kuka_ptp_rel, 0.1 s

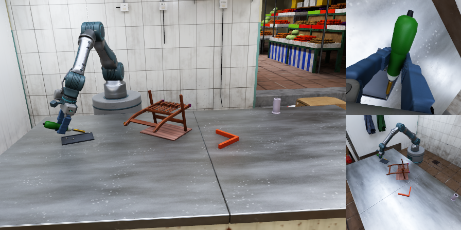R joints 7 43 86 -32 50 -109, 663 -177 60, 5 -42 -91, -84 -51 19, 25. Torso joints 55. Base. Camera 1924 324 534, -95 3 -32, 5 100 -3

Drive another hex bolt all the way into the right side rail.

PTP_REL {A1 -0.23, A2 -0.15, A3 0.74, A4 -0.25, A5 -0.39, A6 0.62}
GRIP(0.0)
